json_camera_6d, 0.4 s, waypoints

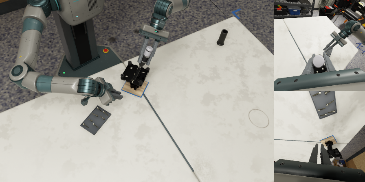R -89 23 1413, 47 16 87, -46 -80 39, 12. L 33 -141 1334, -33 90 30, -91 -22 -34, 33. Base. Camera 2128, 1 -53 -85
{"right": {"position": [-0.089, 0.023, 1.413], "rotation": [-0.757, 0.579, 0.302, -0.458, -0.800, 0.388], "gripper": 0.012}, "left": {"position": [0.033, -0.141, 1.334], "rotation": [0.242, 0.388, -0.889, -0.913, -0.219, -0.344], "gripper": 0.033}, "base": [0.000, 0.000, 0.000]}

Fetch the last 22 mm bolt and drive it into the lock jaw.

{"right": {"position": [-0.184, 0.078, 1.436], "rotation": [-0.970, -0.017, 0.242, 0.112, -0.916, 0.384], "gripper": 0.015}, "left": {"position": [0.025, -0.183, 1.346], "rotation": [0.431, 0.511, -0.744, -0.901, 0.296, -0.318], "gripper": 0.018}, "base": [0.000, 0.000, 0.000]}
